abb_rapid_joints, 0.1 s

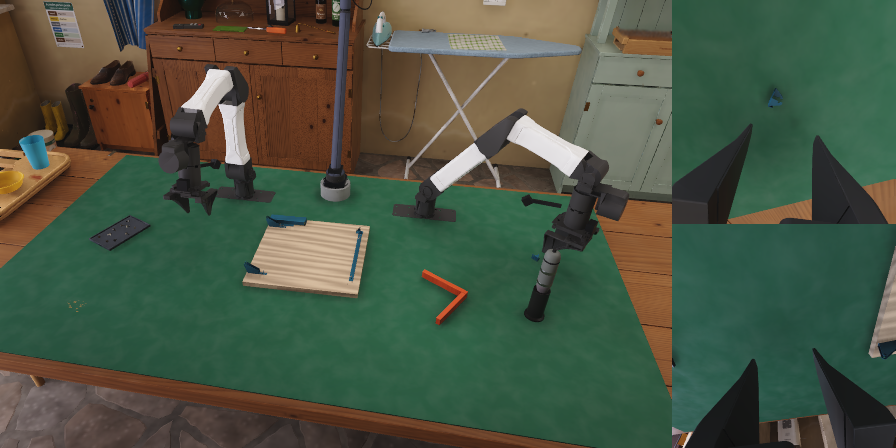R joints -5 -2 106 61 89 -5, 342 -327 118, 25 0 -97, 0 100 0, 60. L joints -62 38 68 74 91 -4, 239 646 60, -1 1 -100, -85 53 2, 66. Camera 1441 267 916, -80 -15 -58, -18 98 0
T_ROB_R: MoveAbsJ [-5.4,-1.6,106.0,61.2,88.8,-5.2], vmax, fine, tool0;
T_ROB_R: g_MoveTo 60.0;
T_ROB_L: MoveAbsJ [-61.8,37.8,68.0,74.2,90.9,-3.7], vmax, fine, tool0;
T_ROB_L: g_MoveTo 66.0;

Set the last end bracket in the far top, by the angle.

T_ROB_R: g_MoveTo 60.3;
T_ROB_L: MoveAbsJ [-59.5,36.5,71.2,72.7,93.8,-10.5], vmax, fine, tool0;
T_ROB_L: g_MoveTo 55.0;
